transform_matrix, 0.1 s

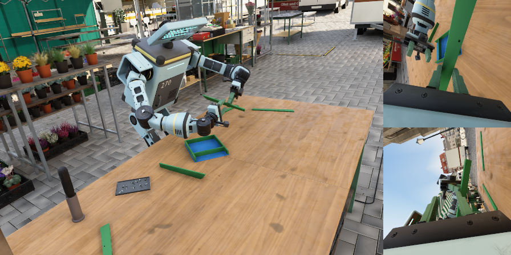R 584 -136 958, 0 98 21, 0 21 -98, 43. L 557 -35 930, 0 -82 -57, -32 54 -78, 25. Base. Camera 1301 -1357 1484, -56 72 -41, 81 58 -9
right matrix: 1.000 0.001 -0.001 0.584 0.001 0.206 0.979 -0.136 0.001 -0.979 0.206 0.958; gripper: 0.043
left matrix: -0.948 -0.319 0.000 0.557 -0.180 0.536 -0.825 -0.035 0.263 -0.781 -0.566 0.930; gripper: 0.025
base: 0.000 0.000 0.000

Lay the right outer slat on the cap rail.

right matrix: 1.000 0.001 0.001 0.584 -0.001 0.204 0.979 -0.132 0.001 -0.979 0.204 0.959
left matrix: -0.980 -0.197 -0.003 0.550 -0.081 0.418 -0.905 -0.059 0.180 -0.887 -0.425 0.945; gripper: 0.000
